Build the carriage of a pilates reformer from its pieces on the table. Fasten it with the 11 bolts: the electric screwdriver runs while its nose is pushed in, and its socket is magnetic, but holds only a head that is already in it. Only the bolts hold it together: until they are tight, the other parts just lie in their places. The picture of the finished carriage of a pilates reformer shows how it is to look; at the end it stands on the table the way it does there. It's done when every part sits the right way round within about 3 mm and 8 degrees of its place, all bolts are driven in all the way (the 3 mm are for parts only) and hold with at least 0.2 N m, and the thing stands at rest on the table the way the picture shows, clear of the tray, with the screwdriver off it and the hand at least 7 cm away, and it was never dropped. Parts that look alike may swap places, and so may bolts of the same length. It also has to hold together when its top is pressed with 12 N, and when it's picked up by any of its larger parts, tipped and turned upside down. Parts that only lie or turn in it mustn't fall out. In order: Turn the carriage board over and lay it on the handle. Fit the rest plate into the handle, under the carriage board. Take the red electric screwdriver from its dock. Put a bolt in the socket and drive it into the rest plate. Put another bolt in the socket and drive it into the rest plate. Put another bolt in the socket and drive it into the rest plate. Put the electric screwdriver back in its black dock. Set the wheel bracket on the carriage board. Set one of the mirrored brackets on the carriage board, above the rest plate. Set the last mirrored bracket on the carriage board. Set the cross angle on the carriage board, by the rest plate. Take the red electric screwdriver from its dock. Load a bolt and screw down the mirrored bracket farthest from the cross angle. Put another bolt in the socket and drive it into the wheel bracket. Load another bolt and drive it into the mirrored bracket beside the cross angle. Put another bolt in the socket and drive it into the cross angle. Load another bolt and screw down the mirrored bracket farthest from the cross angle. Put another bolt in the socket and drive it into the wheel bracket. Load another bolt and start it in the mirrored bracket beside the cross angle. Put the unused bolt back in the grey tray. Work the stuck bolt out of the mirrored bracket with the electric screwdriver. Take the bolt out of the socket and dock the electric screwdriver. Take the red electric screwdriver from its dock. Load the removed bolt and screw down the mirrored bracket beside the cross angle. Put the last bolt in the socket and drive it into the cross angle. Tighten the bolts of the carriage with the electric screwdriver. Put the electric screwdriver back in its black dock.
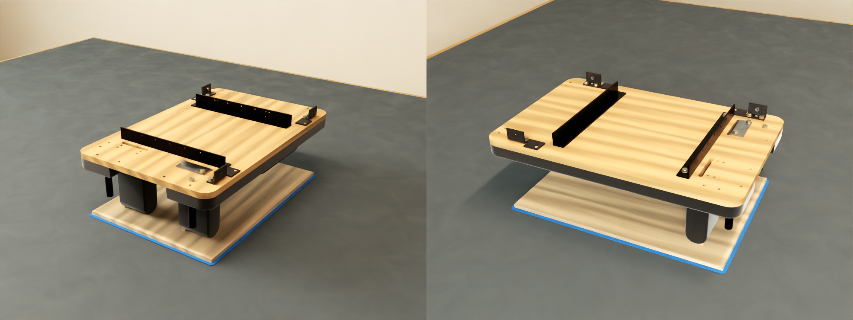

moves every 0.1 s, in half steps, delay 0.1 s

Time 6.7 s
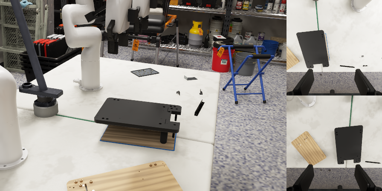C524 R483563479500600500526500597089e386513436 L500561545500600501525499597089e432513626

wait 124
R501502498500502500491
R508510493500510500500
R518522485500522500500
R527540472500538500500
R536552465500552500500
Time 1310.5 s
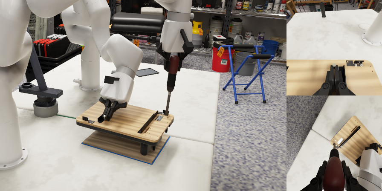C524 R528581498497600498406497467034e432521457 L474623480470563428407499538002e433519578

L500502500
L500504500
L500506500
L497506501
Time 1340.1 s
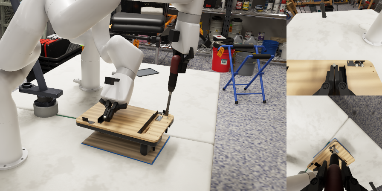C524 R534582498490599497540501408034e445530456 L474624479470561427407500538002e433520577

hold
hold
hold
hold
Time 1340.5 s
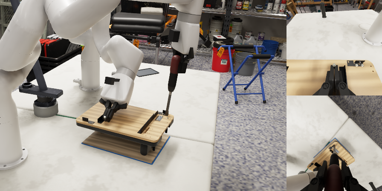C524 R534582498490599497540501408034e445530456 L474624479470562427407500538002e433520577

hold
hold
hold
hold
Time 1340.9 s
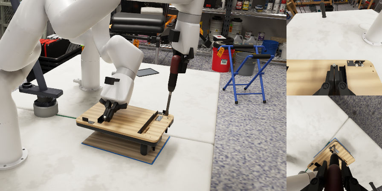C524 R534582498490599497540501408034e445531456 L474624479470562427407500538002e433519577

hold
hold
R502500501
hold
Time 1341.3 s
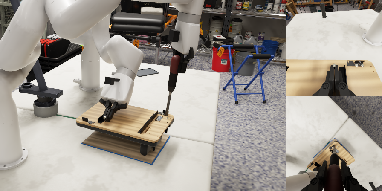C524 R534582498490599497540501408034e445530456 L474624479470561427407500538002e433520577

hold
hold
hold
R500500500
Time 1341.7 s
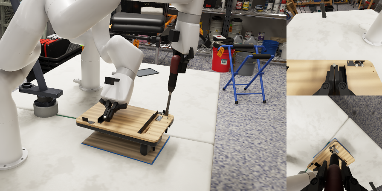C524 R534582498490599497540501408034e445531456 L474624479470562427407500538002e433519577

R494498499502500497500 L497510501
R488496498505500496500 L497508501
R486496497 L497504501
R486496497
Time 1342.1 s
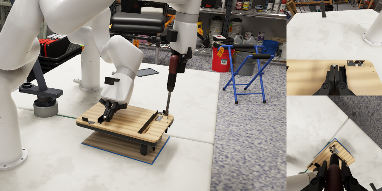C524 R532582497493600498540501408034e441527454 L474624479470562428407500538002e433519577

hold
hold
hold
hold
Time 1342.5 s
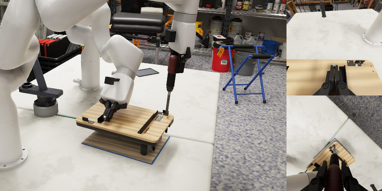C524 R532581497494600498540501408034e440526453 L474624480470562428407500538002e433519578

hold
hold
hold
hold
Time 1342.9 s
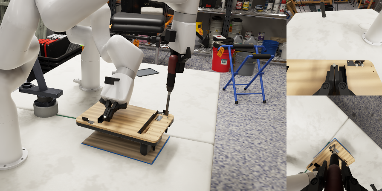C524 R532581497493600498540501408034e440526453 L474624479470562428407500538002e433519578

hold
L497504501
hold
hold
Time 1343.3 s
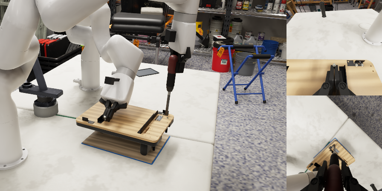C524 R532581497493600498540501408034e440526453 L474624480470562428407500538002e433519578

hold
hold
R494500503
hold
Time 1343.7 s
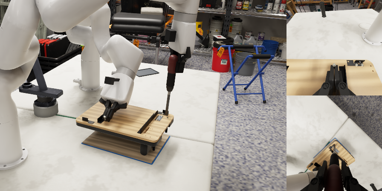C524 R532581497493600498540501408034e440526453 L474624480470562428407500538002e433519578

hold
hold
hold
hold
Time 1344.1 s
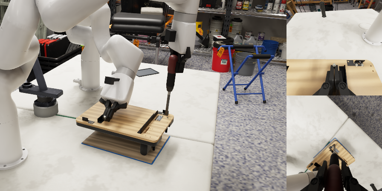C524 R532581497493600498540501408034e440526453 L474624480470562428407500538002e433519578

hold
hold
R494502503502500501518
hold
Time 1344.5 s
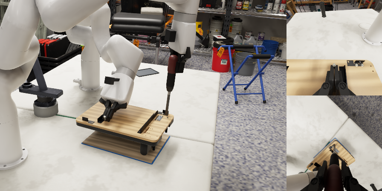C524 R532581497493600499540501408034e440526453 L474624480470562428407500538002e433519578

hold
hold
hold
hold
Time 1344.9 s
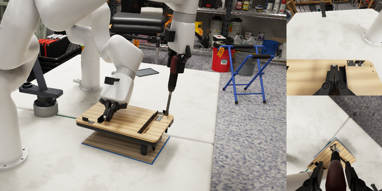C524 R531581497493600499540502408052e440526453 L474624480470562428407500538002e433519578

hold
hold
hold
hold
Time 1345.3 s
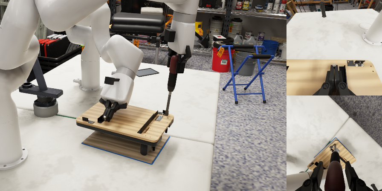C524 R531581497492600499540502408052e440526453 L474624480470562428407500538002e433519578

hold
hold
hold
hold
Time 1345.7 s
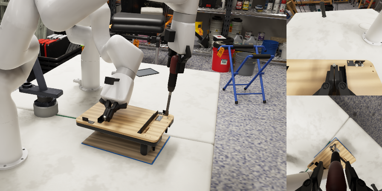C524 R531581497492600499540502408052e440526453 L474624480470562428407500538002e433519578

hold
hold
hold
hold
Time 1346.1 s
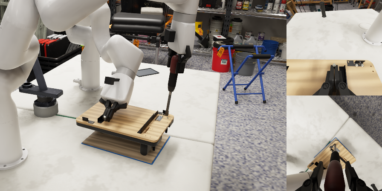C524 R531581497492600499540502408052e440526453 L474624480470562428407500538002e433519578

hold
hold
hold
hold
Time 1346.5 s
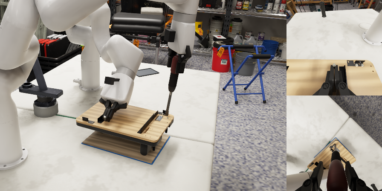C524 R531581497492600499540502408052e440526453 L474624480470562428407500538002e433519578

hold
hold
hold
hold
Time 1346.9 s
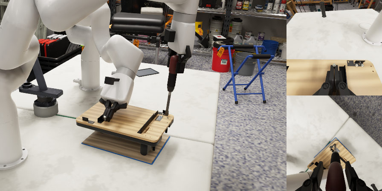C524 R531581497492600499540502408052e440526453 L474624480470562428407500538002e433519578

hold
hold
hold
hold
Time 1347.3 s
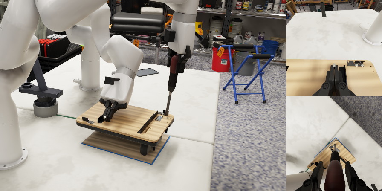C524 R531581497492600499540502408052e440526453 L474624480470562428407500538002e433519578

hold
hold
hold
hold
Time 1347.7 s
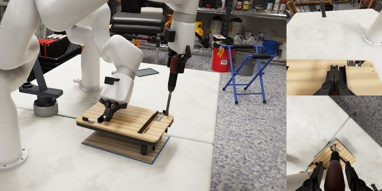C524 R531581497492600499540502408052e440526453 L474624480470562428407500538002e433519578

hold
hold
hold
hold
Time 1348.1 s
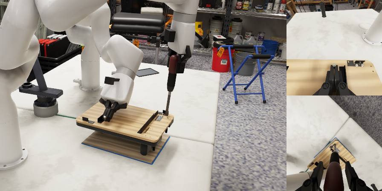C524 R531581497492600499540502408052e440526453 L474624480470562428407500538002e433519578

hold
hold
hold
hold
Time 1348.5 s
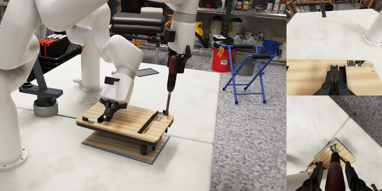C524 R531581497492600499540502408052e440526453 L474624480470562428407500538002e433519578

hold
hold
hold
hold
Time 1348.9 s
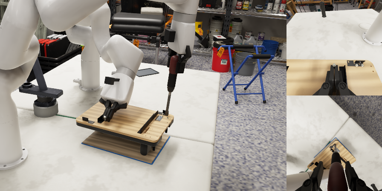C524 R531581497492600499540502408052e440526453 L474624480470562428407500538002e433519578

hold
hold
hold
hold
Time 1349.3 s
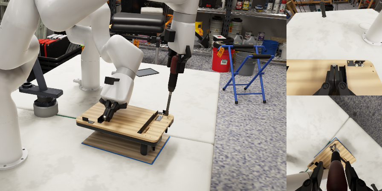C524 R531581497492600499540502408052e440526453 L474624480470562428407500538002e433519578

hold
hold
hold
hold
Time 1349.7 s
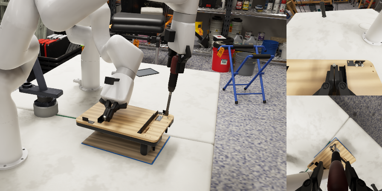C524 R531581497492600499540502408052e440526453 L474624480470562428407500538002e433519578

hold
hold
hold
hold
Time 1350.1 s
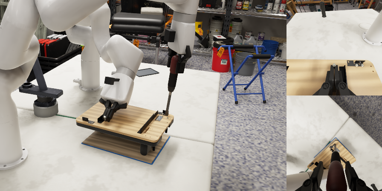C524 R531581497492600499540502408052e440526453 L474624480470562428407500538002e433519578

hold
hold
hold
hold
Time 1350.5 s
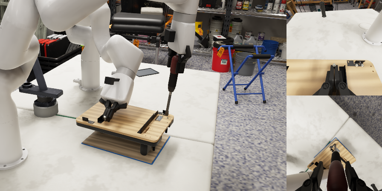C524 R531581497492600499540502408052e440526453 L474624480470562428407500538002e433519578

hold
hold
hold
hold
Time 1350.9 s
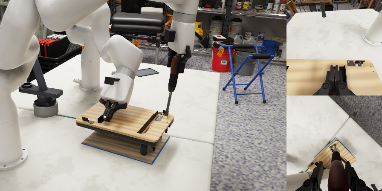C524 R531581497492600499540502408052e440526453 L474624480470562428407500538002e433519578

hold
hold
hold
hold
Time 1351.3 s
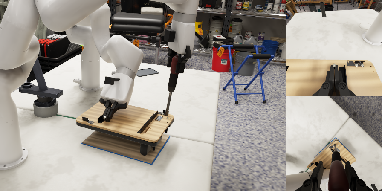C524 R531581497492600499540502408052e440526453 L474624480470562428407500538002e433519578

hold
hold
hold
hold
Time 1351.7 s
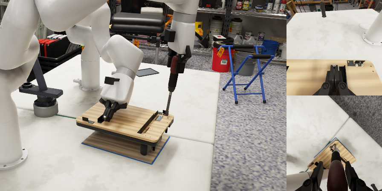C524 R531581497492600499540502408052e440526453 L474624480470562428407500538002e433519578

hold
hold
hold
hold
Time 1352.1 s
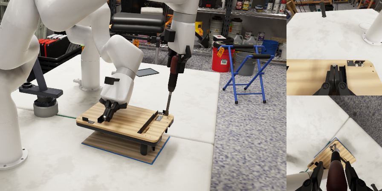C524 R531581497492600499540502408052e440526453 L474624480470562428407500538002e433519578

hold
hold
hold
hold
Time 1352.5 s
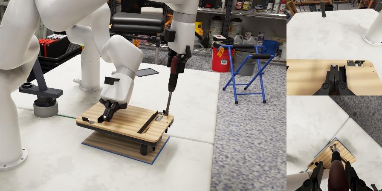C524 R531581497492600499540502408052e440526453 L474624480470562428407500538002e433519578

hold
hold
hold
hold
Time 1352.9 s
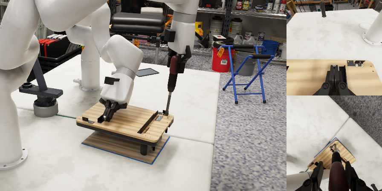C524 R531581497492600499540502408052e440526453 L474624480470562428407500538002e433519578

hold
hold
hold
hold
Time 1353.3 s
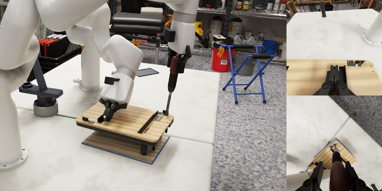C524 R531581497492600499540502408052e440526453 L474624480470562428407500538002e433519578

hold
hold
hold
hold
